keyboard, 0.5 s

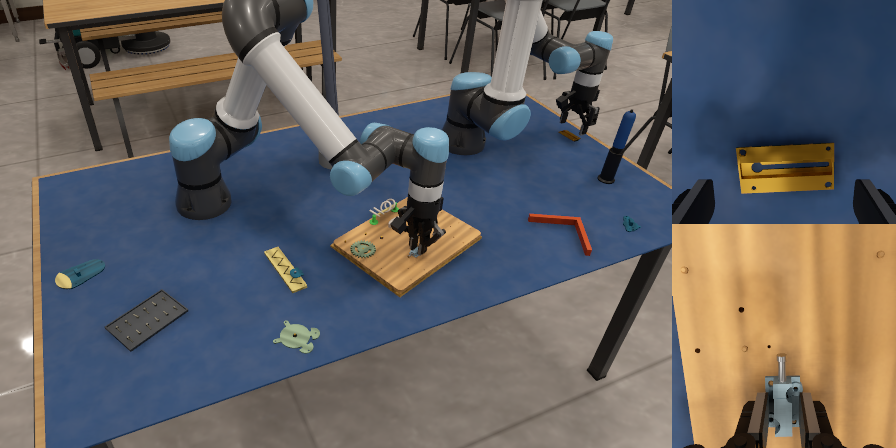R 204 877 1016, 0 100 0, -67 0 74, 19. L 779 882 1614, -1 100 -1, -42 0 91, 81. Camera 925, 0 63 78, 100 -1 0

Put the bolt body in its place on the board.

L> f22 q2
